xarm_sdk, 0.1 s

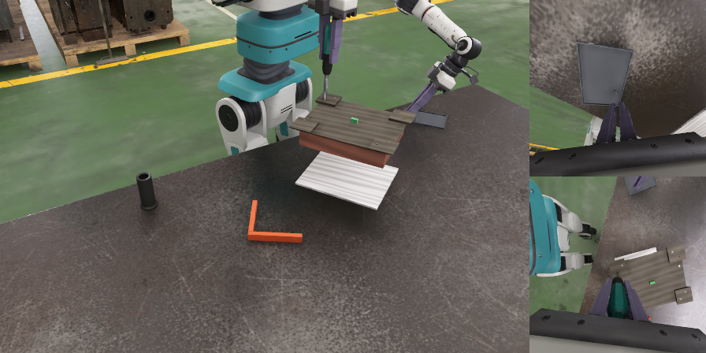R 343 -142 322, 0 2 -100, 99 -15 0, 27. L 434 242 44, -40 -31 -86, 60 -80 1, 8. Base. Camera 1045 -1125 802, -56 58 -59, 72 69 0
right.set_servo_cartesian([343.4, -141.9, 321.9, 180.0, -1.3, 81.4])
right.set_gripper_position(178)
left.set_servo_cartesian([434.2, 241.6, 44.0, 179.7, 30.1, 36.9])
left.set_gripper_position(53)
base.move(0.0, 0.0, 0.0)

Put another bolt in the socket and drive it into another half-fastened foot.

right.set_servo_cartesian([343.3, -141.9, 321.9, 179.7, -1.7, 56.9])
right.set_gripper_position(0)
left.set_servo_cartesian([434.1, 242.0, 43.6, 179.6, 30.1, 36.9])
left.set_gripper_position(60)
base.move(0.0, -0.1, 0.0)
